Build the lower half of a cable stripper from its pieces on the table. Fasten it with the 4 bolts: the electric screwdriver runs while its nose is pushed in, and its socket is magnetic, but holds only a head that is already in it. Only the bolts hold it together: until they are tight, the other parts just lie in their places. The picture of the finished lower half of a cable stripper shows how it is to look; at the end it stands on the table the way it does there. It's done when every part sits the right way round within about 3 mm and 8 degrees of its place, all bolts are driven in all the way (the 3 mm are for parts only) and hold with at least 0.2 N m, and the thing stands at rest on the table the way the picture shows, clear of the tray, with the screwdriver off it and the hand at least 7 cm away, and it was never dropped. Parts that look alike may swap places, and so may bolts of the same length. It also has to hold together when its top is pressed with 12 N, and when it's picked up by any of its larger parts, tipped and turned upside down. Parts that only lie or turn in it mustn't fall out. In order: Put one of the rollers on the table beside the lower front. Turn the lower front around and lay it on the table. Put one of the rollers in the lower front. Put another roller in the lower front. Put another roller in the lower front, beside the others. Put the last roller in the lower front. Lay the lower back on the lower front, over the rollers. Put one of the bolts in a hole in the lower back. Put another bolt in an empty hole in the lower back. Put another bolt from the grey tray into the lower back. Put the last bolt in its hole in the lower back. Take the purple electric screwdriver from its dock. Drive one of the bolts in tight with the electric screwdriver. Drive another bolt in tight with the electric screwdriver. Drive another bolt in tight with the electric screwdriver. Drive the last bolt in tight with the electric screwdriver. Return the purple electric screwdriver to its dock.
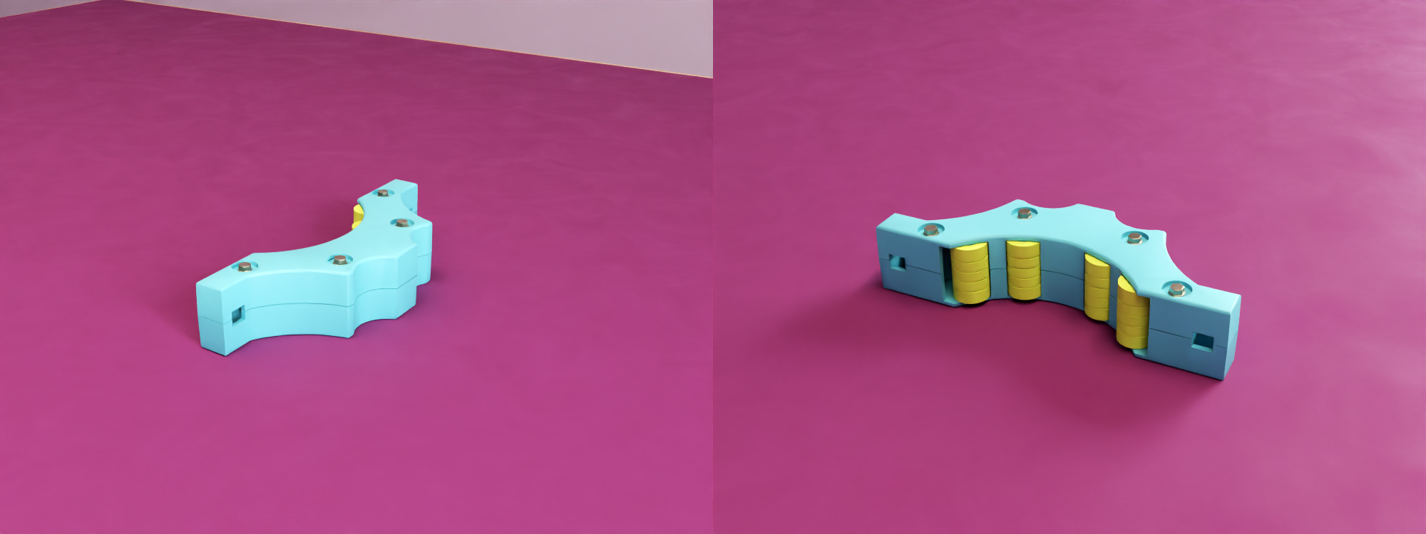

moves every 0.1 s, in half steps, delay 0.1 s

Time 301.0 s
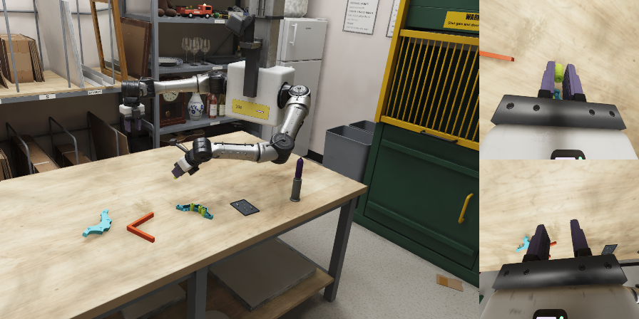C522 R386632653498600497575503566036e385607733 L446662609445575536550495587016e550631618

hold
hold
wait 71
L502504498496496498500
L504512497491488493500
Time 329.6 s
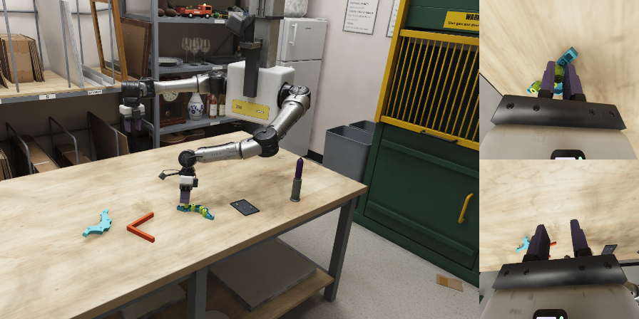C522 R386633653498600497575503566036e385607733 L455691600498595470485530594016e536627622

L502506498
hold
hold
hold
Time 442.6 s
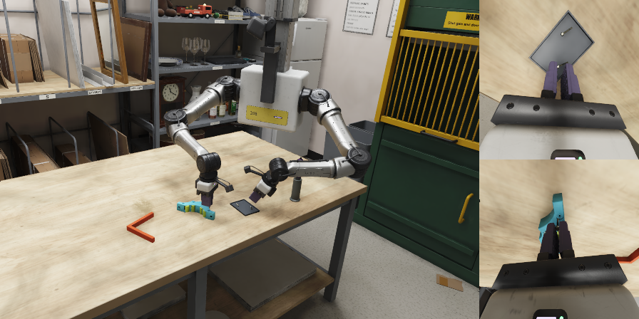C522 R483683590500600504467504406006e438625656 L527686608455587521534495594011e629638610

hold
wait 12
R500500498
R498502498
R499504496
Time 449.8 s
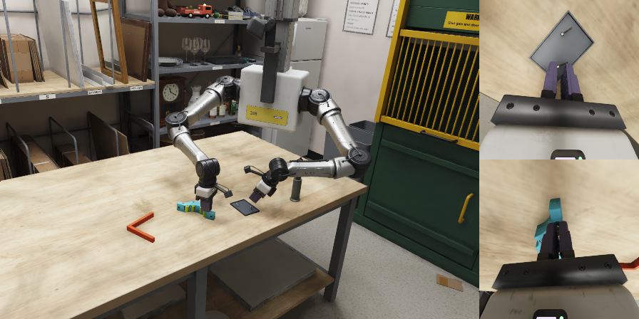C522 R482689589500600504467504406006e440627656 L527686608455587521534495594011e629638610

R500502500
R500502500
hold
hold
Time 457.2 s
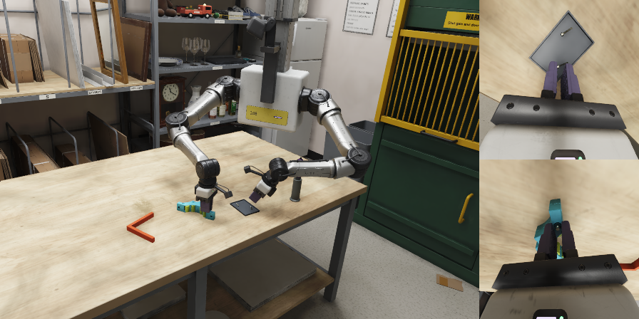C522 R483689589500600504467504406017e440628656 L527685608455587521534495594011e629638610

hold
R500494500 L500492500
R500486500 L500484500
R500476500 L502482498
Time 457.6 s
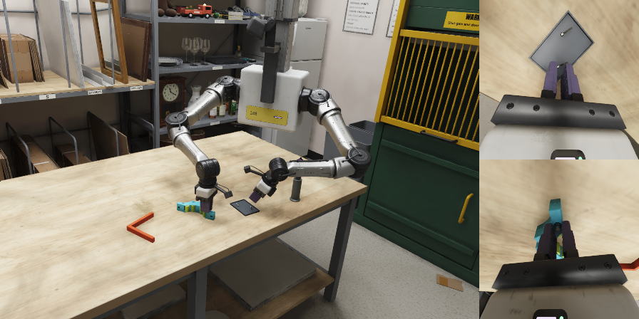C522 R483689589500600504467504406013e440627656 L527685609455587521534495594011e629638610

R500468500 L502484498e503484494
R502472500 L500490498
R500480500 L500496500
R500490502
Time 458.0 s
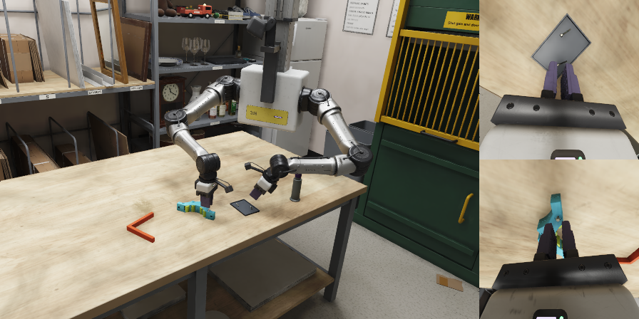C522 R483683589500600504467504406013e438624656 L527682608455587521534495594011e630635609

hold
hold
hold
hold
B502504494
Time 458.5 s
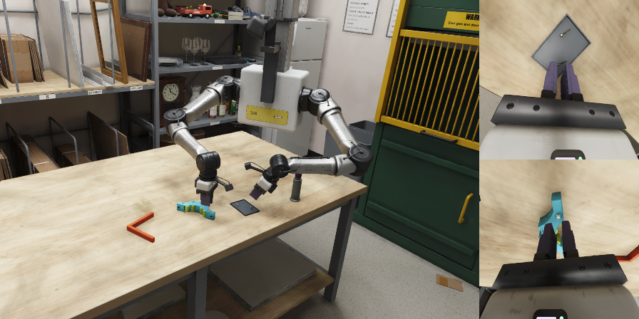C522 R483681589500600504467504406013e438624656 L527681608455587521534495594011e630635609

B507514480
B514525463
B520535448
B521543438
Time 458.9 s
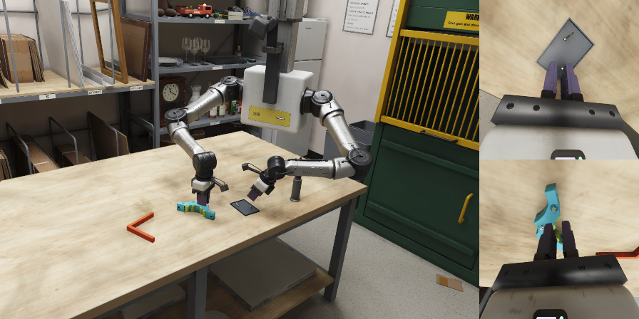C522 R478682589500600504460504408013e439624657 L524682605457587524541495591011e627636600

B520547435
B518546437
B513541444
B508531457
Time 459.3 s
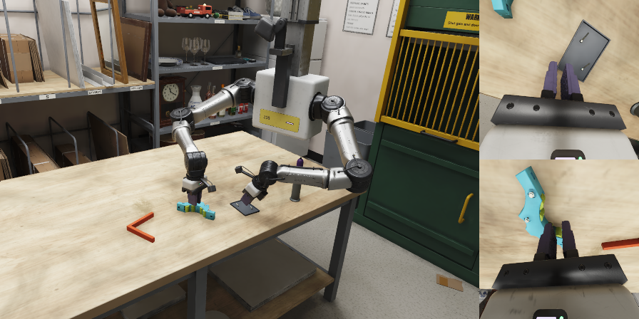C522 R470682588501600504443504418013e444624664 L518682595463587532558495582011e618635572

B505519474
hold
hold
hold
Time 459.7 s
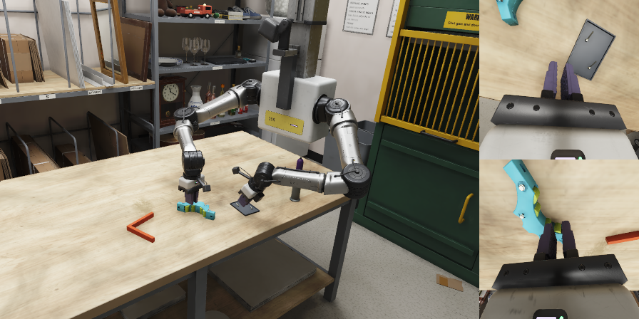C522 R468681589501600504438504422013e448624667 L516681593465587534563495578011e613635560

L500500500
hold
hold
hold
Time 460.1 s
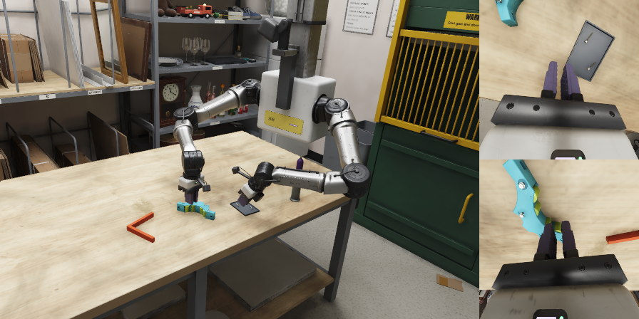C522 R468681590501600504438504421013e447624667 L516681593465587534563495578011e613635561

hold
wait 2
L500500500500500500516
L500500498498494498500
L499500494497484496500
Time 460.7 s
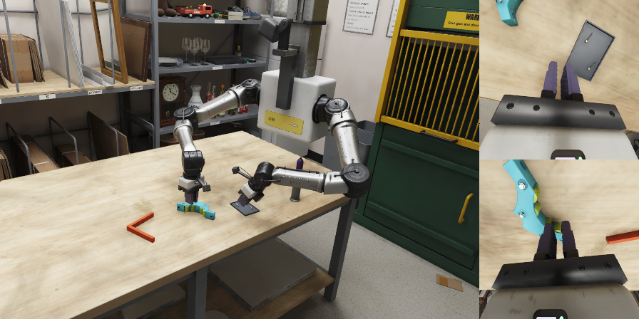C522 R468681590501600504438504422013e447624667 L516681593465587534563495578011e613635560

L500502488495468491500
L500502482492450485500
L499502478491434479500
L497502475493420475500
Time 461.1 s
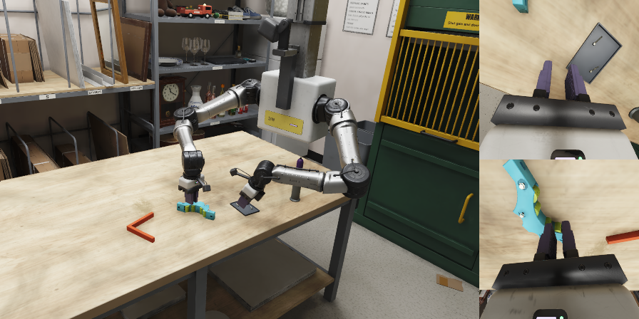C522 R468682590501600504438504422013e447624667 L516682591465591522542494590027e613635560

L500504482497414473500
L507504495500412472500
L513502512506412470500
L515500526509414473500e456518513
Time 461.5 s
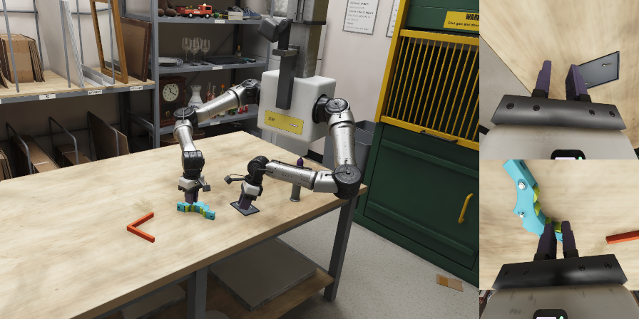C522 R468682590501600504438504422013e447624667 L515683587478597500481495598027e605638562

L515502540515414474500
L516506548519412476500
L509504556523412481500
L496500560524414485500
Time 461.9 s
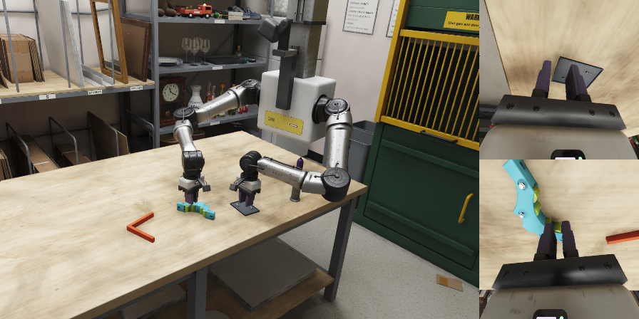C522 R468681590501600504438504422013e447624667 L517683593497600503424496565027e597644566

L483498566526414489500e478540533
L473498571529412494500
L469504569529418498500
L470512561524428501500
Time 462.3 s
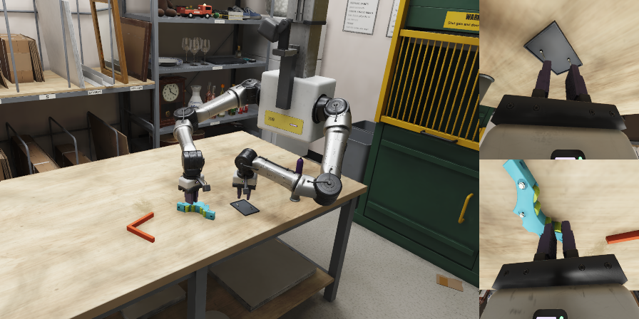C522 R468681590501600504438504422013e447624667 L514683606498598522400497505027e592653573

L472520549518444504500
L478528533512462504500
L488530519506478503500
L495524507
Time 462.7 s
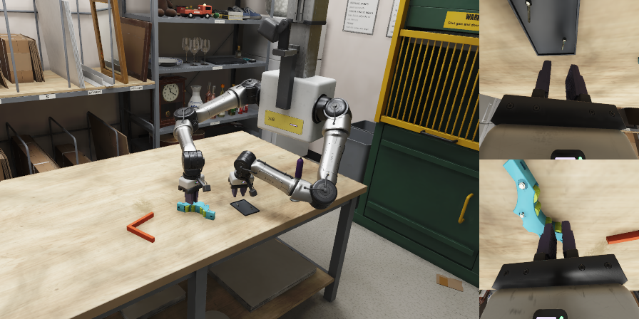C522 R468682590501600504438504422013e447624667 L509688616486594532408499462027e592663582

L500514500
L500506498500500500500
hold
hold
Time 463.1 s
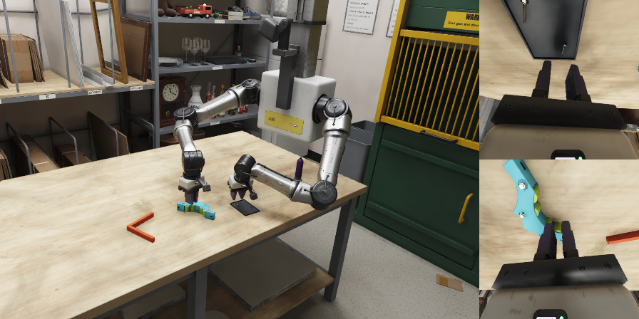C522 R468682590501600504438504422013e447624667 L508691617484593532409498458027e593665583

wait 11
L500500500500500500484
L500504502502502500500
L498508504502504500500
L498516504500506500500
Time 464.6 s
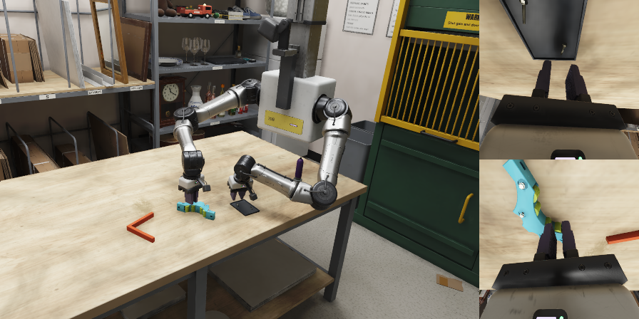C522 R468682590501600504438504422013e447624667 L508692617484593533409499459027e593665584

L500520502
L500520500500502500500
L502516498500502500500
L500512498
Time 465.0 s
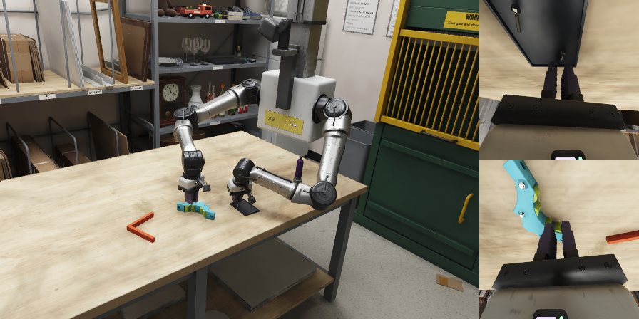C522 R468682590501600504438504422013e447624667 L508696618485593533408499462011e593666585

L500508500
L500506500
L502504500
L502504500
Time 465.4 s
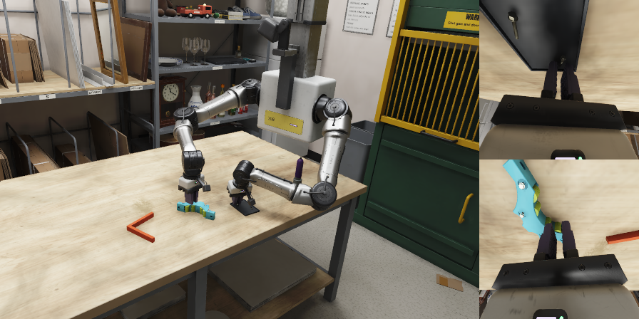C522 R468682590501600504438504422013e447624667 L508697617485593533407499462011e593666585

L500504500
L498504500
L500504500500500500489
hold
hold
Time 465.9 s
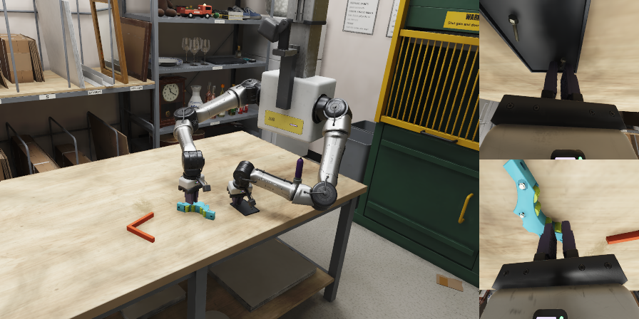C522 R468682590501600504438504422013e447624667 L508698617485593533407498462011e594666585

L500504500
hold
hold
hold
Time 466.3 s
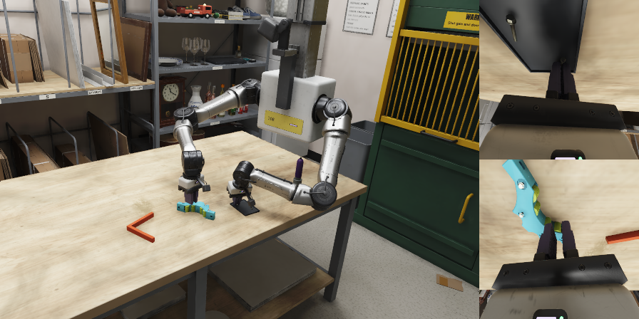C522 R468681590501600504438504422013e447624667 L508698617485593533407498462002e593666585

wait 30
R504498502498496498507 L502500502
R508494503495488493500 L502494502
R513488506492476485500 L500484502
R519480508487462476500 L498472500498504500500
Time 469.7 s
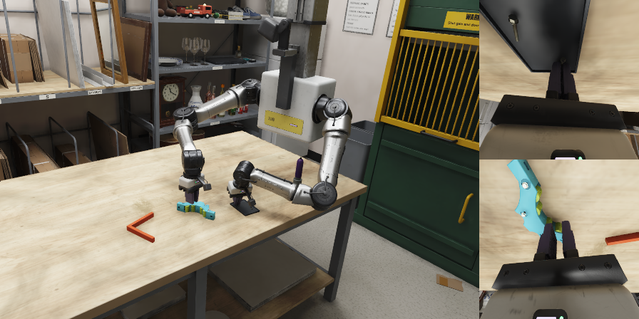C522 R468681590503600502441504419013e447624668 L508697617485593533407499462002e593666585

R525472511484450468500 L495464495494512499500e480476481
R530468516485440460500 L491462489488524496500
R534466518488434454500 L488468482482540496500
R534464520494432453500 L482476480474556497500
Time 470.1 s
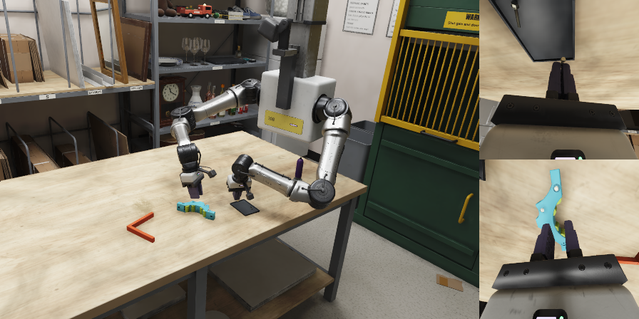C522 R472675594527596497475504403020e443625674 L507690617489595530404498471002e589662582

R533468522500436454500 L477480477468566500500
R535474523503442458500 L475480475465572504500
R533486522504454468500 L475480473465576508500
R528500518505468478500 L475480473466576512500
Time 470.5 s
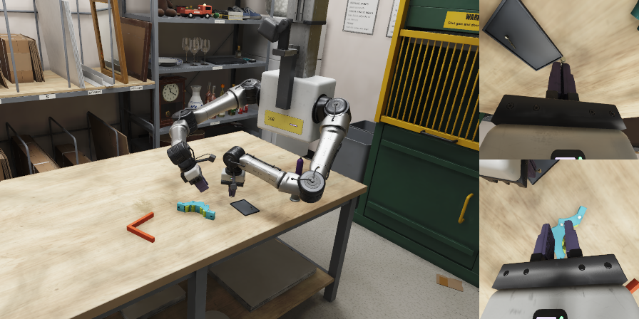C522 R477667599555582515523502403020e446628672 L502685613499599511402496519002e578652577

R523508513505482489500 L471480476469576518500e485450474
R515512506 L469478476473574523500
R508510501 L471478476477570523500
R502504500500500500500 L473482478483562524500
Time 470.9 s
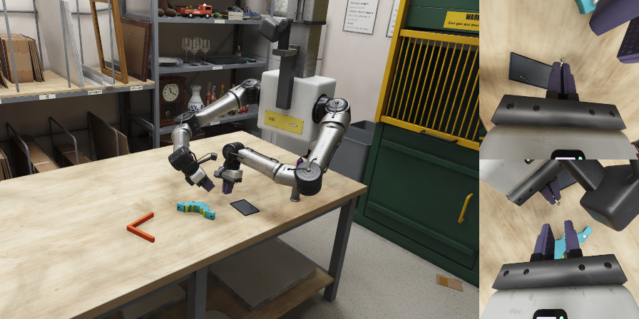C522 R481668602560575527539502408020e449630669 L496681608486599491429496570002e574641572

L479488487487550521500
R500500500 L487492492492534515500
L494496497497518508500
hold
